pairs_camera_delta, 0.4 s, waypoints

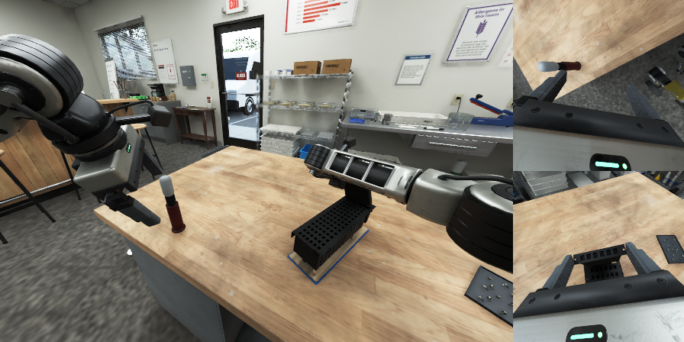R 319 35 555, 76 32 56, 55 13 -82, 93. L -197 40 328, 10 63 77, 31 72 -62, 108. Base. Camera 474, 0 -89 -45

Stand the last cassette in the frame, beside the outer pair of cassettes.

R: position x=+3 y=+2 z=+3 rotation rx=-0.5 ry=-1.4 rz=+2.8 grip=-13 | L: position x=+0 y=+0 z=+0 | base forward=+0 left=+0 turn_left=+0.0
